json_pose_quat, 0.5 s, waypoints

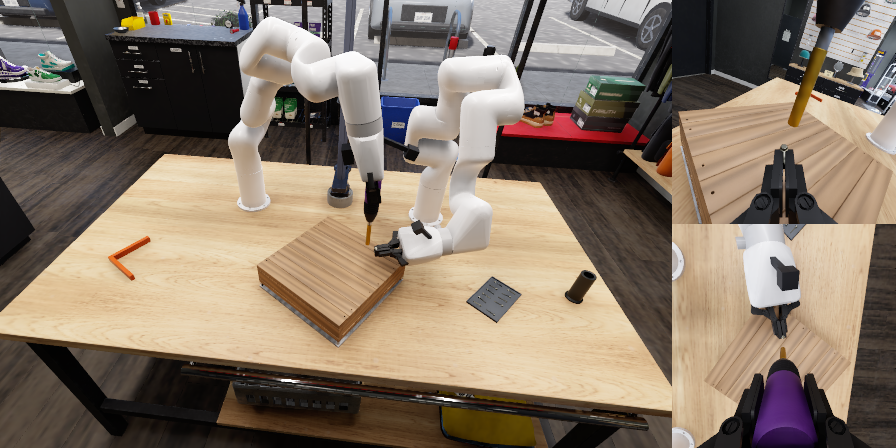R 448 111 356, -1 20 -98, 100 6 0, 36. L 436 157 157, 21 -97 -11, -93 -24 29, 2. Camera 1147 87 807, -78 -7 -63, -11 99 3
{"right": {"position": [0.448, 0.111, 0.356], "rotation": [0.075, -0.683, -0.723, -0.071], "gripper": 0.036}, "left": {"position": [0.436, 0.157, 0.157], "rotation": [0.489, 0.643, -0.377, 0.454], "gripper": 0.002}}

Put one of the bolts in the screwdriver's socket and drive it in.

{"right": {"position": [0.448, 0.111, 0.357], "rotation": [0.074, -0.683, -0.723, -0.072], "gripper": 0.000}, "left": {"position": [0.438, 0.138, 0.158], "rotation": [0.491, 0.639, -0.368, 0.464], "gripper": 0.000}}
